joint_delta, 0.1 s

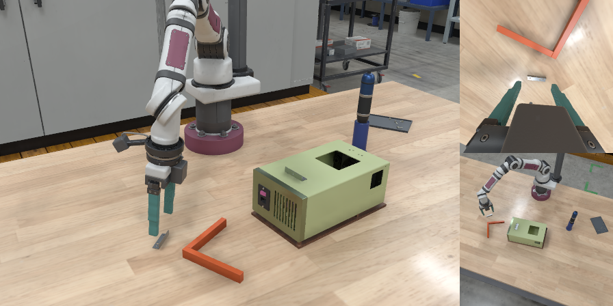R joints 37 52 76 -25 64 -95, 371 -311 58, -11 -6 -99, 71 -70 -3, 64. Camera 1120 -579 583, -78 44 -44, 49 87 0

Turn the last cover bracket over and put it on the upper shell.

R533496538597429449500
